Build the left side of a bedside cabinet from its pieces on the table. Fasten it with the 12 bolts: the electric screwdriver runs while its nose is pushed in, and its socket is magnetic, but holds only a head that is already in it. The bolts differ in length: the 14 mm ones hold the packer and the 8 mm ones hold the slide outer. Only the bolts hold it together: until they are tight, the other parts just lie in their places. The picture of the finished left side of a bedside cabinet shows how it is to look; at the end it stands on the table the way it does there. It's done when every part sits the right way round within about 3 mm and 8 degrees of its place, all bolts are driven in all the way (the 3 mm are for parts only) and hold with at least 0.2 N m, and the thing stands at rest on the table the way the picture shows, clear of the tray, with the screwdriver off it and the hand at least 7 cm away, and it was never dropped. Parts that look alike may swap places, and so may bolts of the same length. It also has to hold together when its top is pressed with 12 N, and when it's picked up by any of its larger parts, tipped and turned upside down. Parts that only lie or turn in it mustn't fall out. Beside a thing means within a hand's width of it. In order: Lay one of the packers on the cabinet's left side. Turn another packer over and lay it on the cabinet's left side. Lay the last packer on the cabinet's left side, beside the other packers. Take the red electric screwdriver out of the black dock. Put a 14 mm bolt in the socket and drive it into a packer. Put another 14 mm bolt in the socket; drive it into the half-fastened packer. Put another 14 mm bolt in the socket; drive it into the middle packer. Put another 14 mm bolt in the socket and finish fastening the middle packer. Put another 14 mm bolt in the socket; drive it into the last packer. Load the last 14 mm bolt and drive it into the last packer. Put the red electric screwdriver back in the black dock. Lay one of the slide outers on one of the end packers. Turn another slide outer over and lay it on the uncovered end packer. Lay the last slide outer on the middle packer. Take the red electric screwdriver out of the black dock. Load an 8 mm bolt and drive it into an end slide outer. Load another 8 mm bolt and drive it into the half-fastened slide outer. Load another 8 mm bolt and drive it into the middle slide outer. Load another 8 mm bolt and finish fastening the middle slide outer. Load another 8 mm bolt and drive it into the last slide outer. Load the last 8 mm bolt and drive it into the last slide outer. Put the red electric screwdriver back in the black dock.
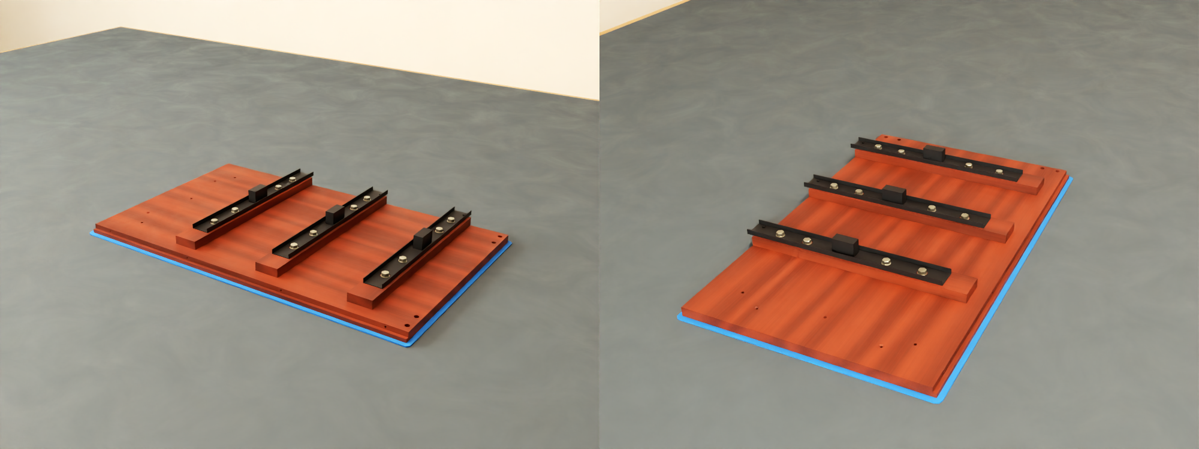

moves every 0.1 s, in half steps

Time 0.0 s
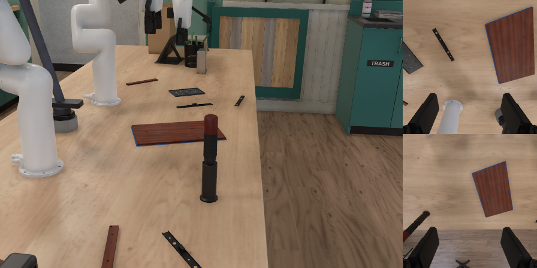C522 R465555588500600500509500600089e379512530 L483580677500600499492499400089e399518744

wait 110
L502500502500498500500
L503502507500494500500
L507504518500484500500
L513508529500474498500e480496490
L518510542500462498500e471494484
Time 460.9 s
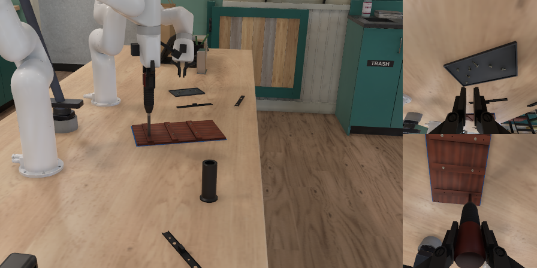C522 R459600606498600500533501406034e372511551 L479631762496591458600504498011e418514727

hold
hold
hold
hold
R498510498
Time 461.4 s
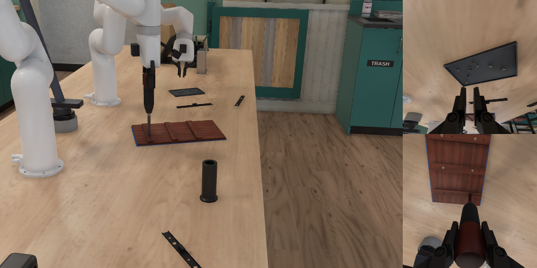C522 R459600606498600500533501406034e372511551 L479631762496591458600504498011e418514727

hold
hold
hold
hold
hold
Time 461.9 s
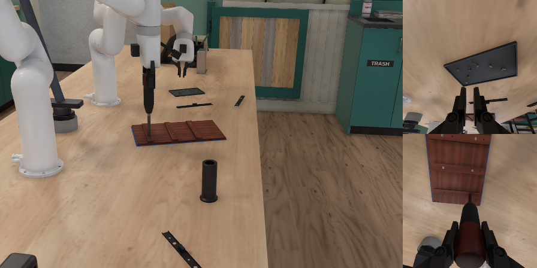C522 R459600606498600500533501406034e372511551 L479631762496591458600504498011e418514727

hold
hold
Re509498485
hold
hold
R498504500
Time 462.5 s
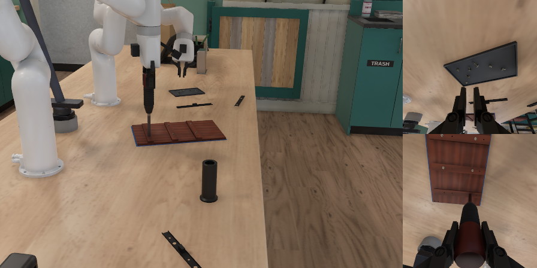C522 R459600606498600501533501406034e373511549 L479631762496591458600504498011e418514727

R498472502
R498440502
R500442502
R504466503
R500494500
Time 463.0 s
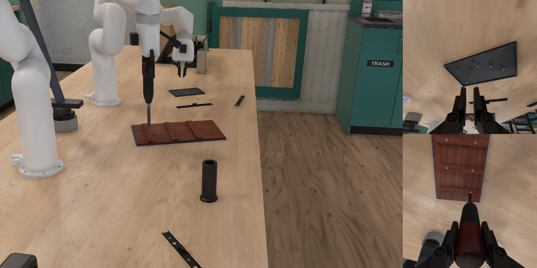C522 R458592606498600501533501406034e371511549 L479631762496591458600504498011e418514727

hold
hold
hold
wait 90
L500502500
L501506496
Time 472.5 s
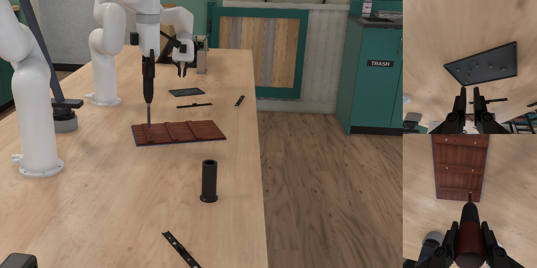C522 R458591607498600501533501406034e371511549 L479631762496591458600504498011e418514727

L500516492
L499526485
L497536483500498500500
L498542479
L496544477500498500500
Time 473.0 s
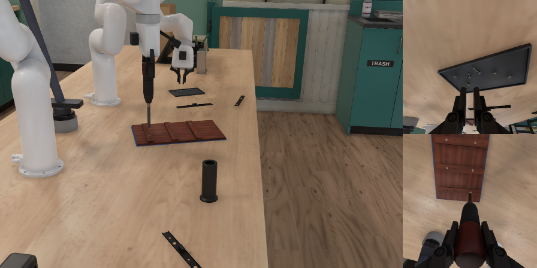C522 R458591607498600501533501406034e371511549 L478640758496591458600504499011e420515728

L498540481
L500532490500498498500
L499524494
L500514498
L498510498
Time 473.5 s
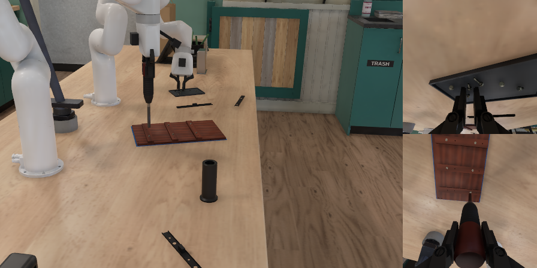C522 R458591607498600501533501406034e371511549 L478646756497591458600503500011e423517730

hold
L500502500
hold
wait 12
L498502500
L498502500500500502496
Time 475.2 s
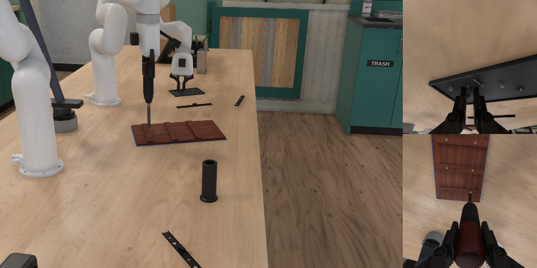C522 R458591607498600501533501406034e371511549 L478646756497591458600503500011e423517730

hold
L498502500
hold
hold
hold
L498502500500500500497
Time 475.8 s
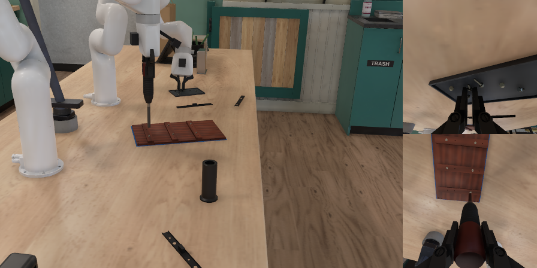C522 R458591607498600501533501406034e371511549 L478646756497591458600504500006e423517730

hold
hold
hold
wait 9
L498500500
L498496500
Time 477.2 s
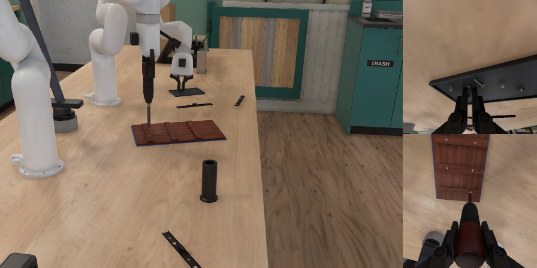C522 R458591607498600501533501406034e371511549 L478646756497591458600504500006e423517730

L500490498
L505484495
L513484488
L518488481
L523492476
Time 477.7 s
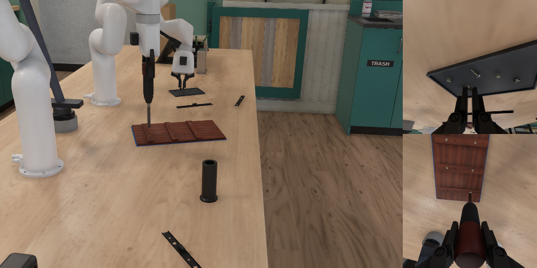C522 R458591607498600501533501406034e371511549 L480643753497591458600504500006e422516728

L526496473
L523504476
L516510483
L508512491
L507510495
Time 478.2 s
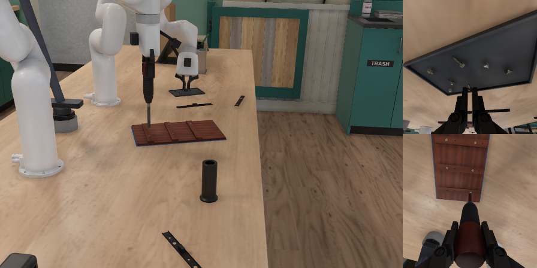C522 R458591607498600501533501406034e371511549 L485644748496591458600504500006e424516728

L502510500
L500508500
L500504500
hold
hold
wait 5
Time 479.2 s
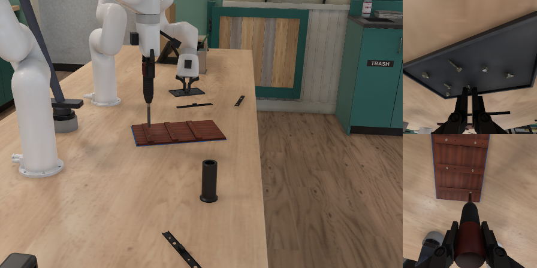C522 R458591607498600501533501406034e371511549 L485646748497591458600504500006e425517728

L500500500500500500504
hold
hold
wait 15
L500496500
L500492500500498500503
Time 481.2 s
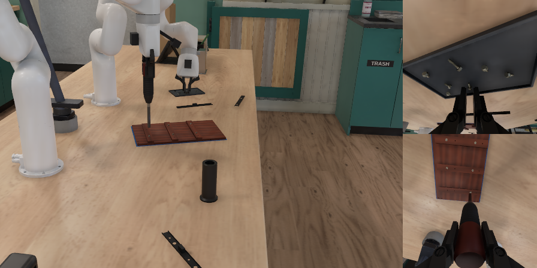C522 R458591607498600501533501406034e371511549 L485645748497591458600504500010e425517728

L500486502502492502503
L498484502504484509503
L500484502509470518497
L500486502513456525500
L499488504516442530500
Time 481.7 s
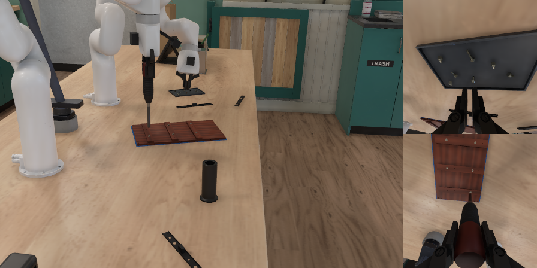C522 R458591607498600501533501406034e371511549 L485642749494593464595516527008e422515726

L501492506520434531500
L501494506522430531500
L501494504524428531500
L499494506525428527500
L498492508525426526500
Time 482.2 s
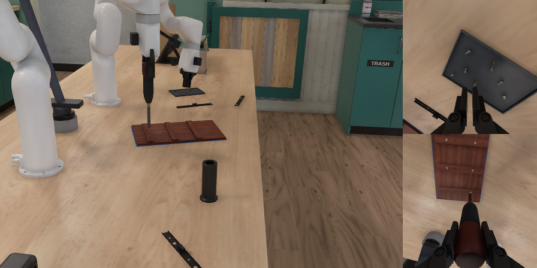C522 R458591607498600501533501406034e371511549 L485640750488597477553526581007e421514722

L499492506526428524500
L501492506528426522500
L501494504529428518500
L501494506531426516500
L499494504532424515500
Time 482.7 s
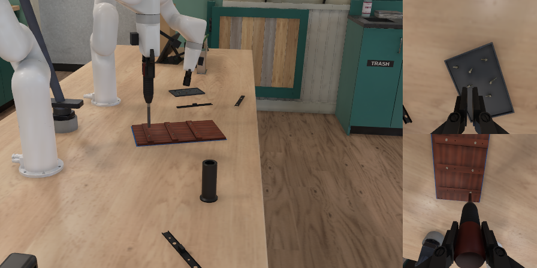C522 R458591607498600501533501406034e371511549 L485638752481598492488506599007e420514720

L501492504532424513500
L499494506533426509500
L501494506535426507500
L499492506536428505500
L500492508536428501500
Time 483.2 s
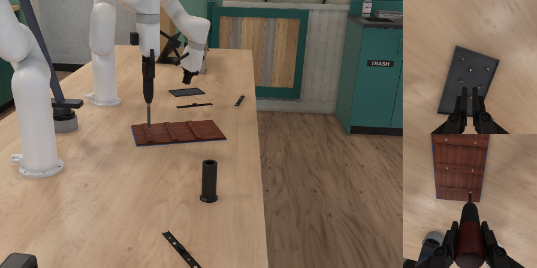C522 R458591607498600501533501406034e371511549 L485636753475597506431478568007e420514718

L499492506537426499500
L499494504537426497500
L499492504540428496500
L499494506538430493500
L503492505541430490500
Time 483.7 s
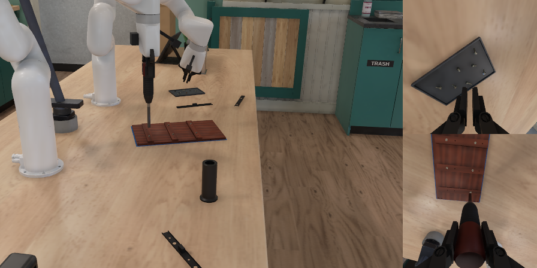C522 R458591607498600501533501406034e371511549 L484635755470593521405469503007e421514716

L501494506541430488500
L501494504542432486500
L498492508542432484500
L501492506540438482500
L501492504536446483500
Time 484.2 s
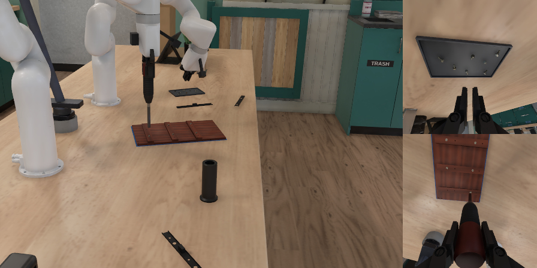C522 R458591607498600501533501406034e371511549 L485633756466587535419492442007e423514715

L499496504527460489500
L502498500518474491500
L500500500509486496500
L498500500
hold
hold
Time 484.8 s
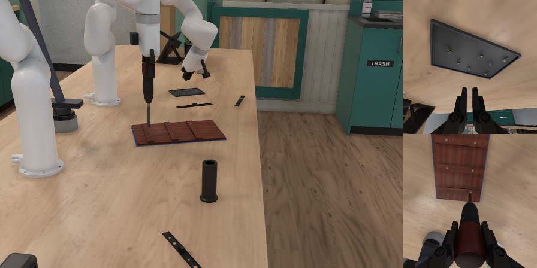C522 R458591607498600501533501406034e371511549 L485632756465585539430503429007e424515714

L500500500
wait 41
L500502502
L497506504
L492514509
L487526514
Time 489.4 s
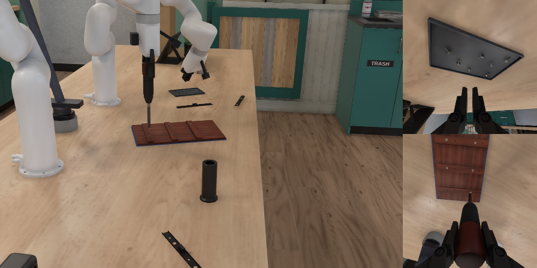C522 R458591607498600501533501406034e371511549 L484634758464585539430503429007e425515714

L484534519502500500500
L482538519
L480538518
L482536517
L491528513
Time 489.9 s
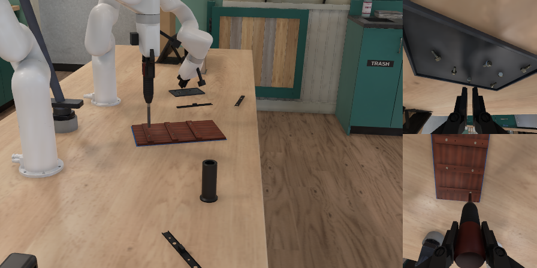C522 R458591607498600501533501406034e371511549 L479644762464585539430503429007e429517715

L495522505
L499514504
L500510500
hold
L500504500
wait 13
L500502500
L500500500502502500503
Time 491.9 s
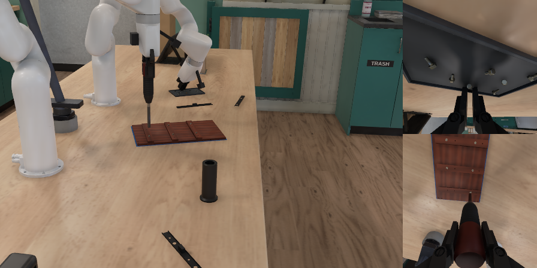C522 R458591607498600501533501406034e371511549 L479646763464585539430503429007e431518715

L502500500502502500503
L500500498500500500503
L500502498500500498496
L500500500500500498500
hold
